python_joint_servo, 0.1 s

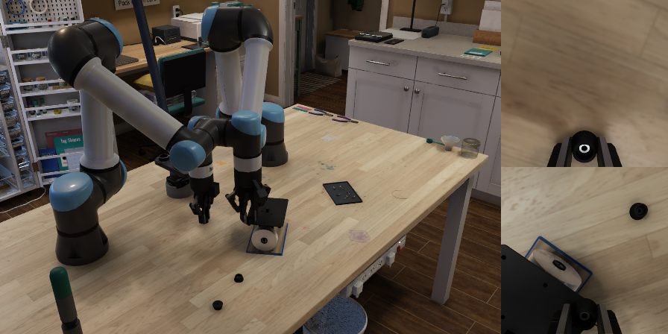R joints 26 7 117 124 90 47, 431 -87 129, 0 0 -100, -35 -94 0, 22. L joints 58 19 120 139 90 78, 214 -73 28, 0 0 -100, -34 94 0, 23. Camera 1244 -912 855, -62 64 -45, 72 69 -2
right.servo_j([0.462, 0.122, 2.033, 2.164, 1.575, 0.815])
right.gripper.move(0.022)
left.servo_j([1.006, 0.337, 2.087, 2.424, 1.573, 1.356])
left.gripper.move(0.023)

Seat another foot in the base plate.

right.gripper.move(0.038)
left.gripper.move(0.000)
